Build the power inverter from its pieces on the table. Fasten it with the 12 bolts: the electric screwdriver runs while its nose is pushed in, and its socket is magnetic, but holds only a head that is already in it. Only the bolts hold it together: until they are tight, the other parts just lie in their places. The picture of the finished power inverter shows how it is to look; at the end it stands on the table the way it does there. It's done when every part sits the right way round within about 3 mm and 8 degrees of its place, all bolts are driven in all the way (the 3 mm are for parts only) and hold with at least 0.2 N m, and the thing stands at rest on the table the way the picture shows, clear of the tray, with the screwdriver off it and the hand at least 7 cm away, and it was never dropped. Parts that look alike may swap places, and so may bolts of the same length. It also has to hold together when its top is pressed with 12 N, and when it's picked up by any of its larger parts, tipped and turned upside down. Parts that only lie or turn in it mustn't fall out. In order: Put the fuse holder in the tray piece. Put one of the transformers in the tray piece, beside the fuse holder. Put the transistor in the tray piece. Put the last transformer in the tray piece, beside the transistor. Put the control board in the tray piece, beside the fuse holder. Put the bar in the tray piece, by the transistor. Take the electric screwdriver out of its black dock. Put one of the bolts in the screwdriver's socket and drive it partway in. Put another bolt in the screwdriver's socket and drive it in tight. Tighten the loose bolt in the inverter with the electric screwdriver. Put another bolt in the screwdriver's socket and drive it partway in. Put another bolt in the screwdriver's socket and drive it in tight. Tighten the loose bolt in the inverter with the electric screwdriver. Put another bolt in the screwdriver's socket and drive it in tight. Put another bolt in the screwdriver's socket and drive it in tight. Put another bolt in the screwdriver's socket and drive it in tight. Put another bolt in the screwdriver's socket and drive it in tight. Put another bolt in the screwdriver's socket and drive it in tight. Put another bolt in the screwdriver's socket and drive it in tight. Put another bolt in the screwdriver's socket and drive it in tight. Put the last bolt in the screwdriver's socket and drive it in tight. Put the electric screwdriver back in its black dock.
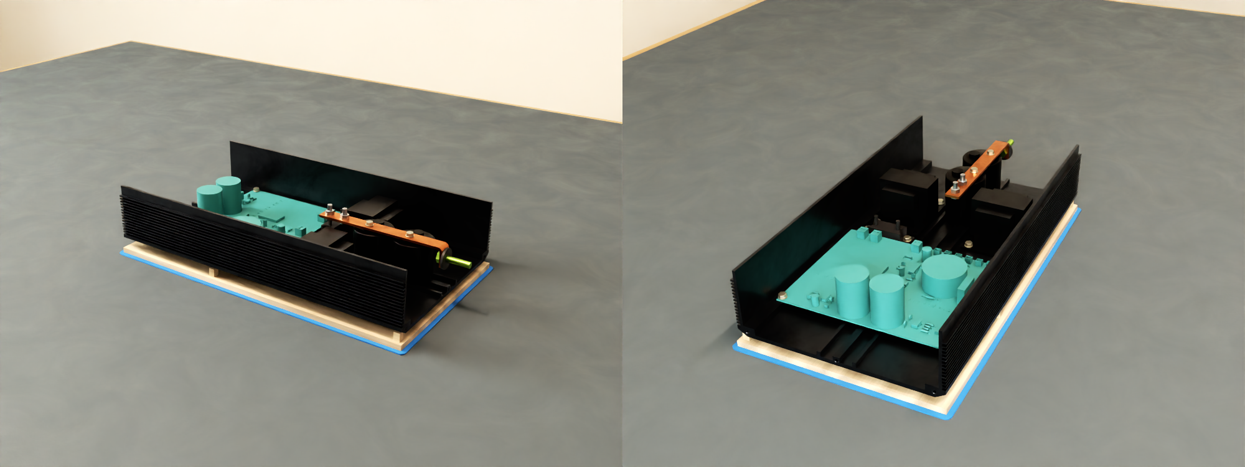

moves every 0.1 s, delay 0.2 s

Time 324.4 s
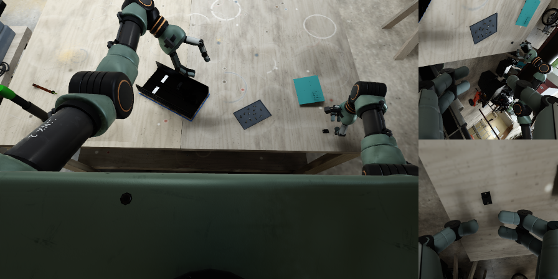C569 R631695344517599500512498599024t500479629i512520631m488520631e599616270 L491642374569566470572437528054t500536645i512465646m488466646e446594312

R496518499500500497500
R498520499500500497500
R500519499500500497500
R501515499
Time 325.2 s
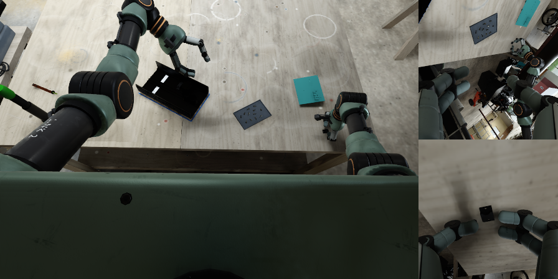C569 R630708344522598500512498599024t500479629i512520631m488520631e593616277 L491642374569566470572437528054t500536645i512465646m488466646e446594311

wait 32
R500500499
R501503499
R501504499
hold
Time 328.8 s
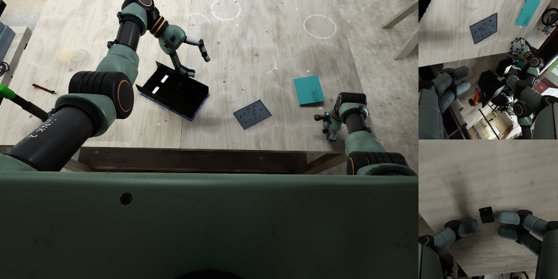C569 R631709344522598500512497599024t500479629i512520631m488520631e592615278 L491642374569566470572437528054t500536645i512465646m488466646e446594311

hold
hold
hold
hold
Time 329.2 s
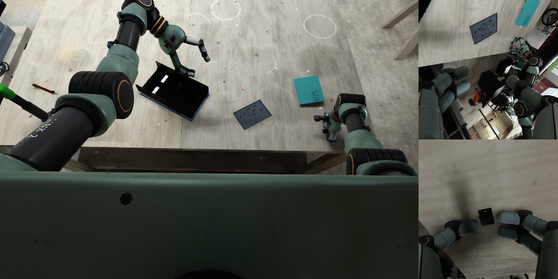C569 R631710344522598500511497599024t500479629i512520631m488520631e592615278 L491642374569566470572437528054t500536645i512465646m488466646e446594311

Rt500505500i500495500m500495500
hold
Ri500495500m500495500
Rt500503500i500495500m500495500
Ri500495500m500495500
Rt500503500i500495500m500495500
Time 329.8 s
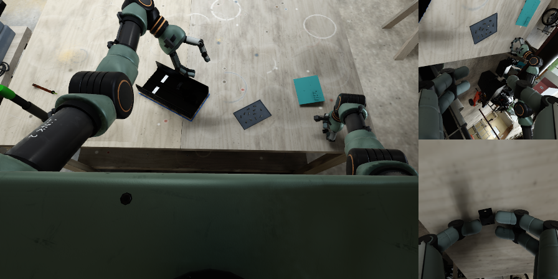C569 R631710344522598500511497599015t500483629i512516631m488515631e592615278 L491642374569566470572437528054t500536645i512465646m488466646e446594311

Rt500498500i500500499m500495500
Ri500501500m500495500
R500499498m500495500
Rt500502500i500499500m500500499
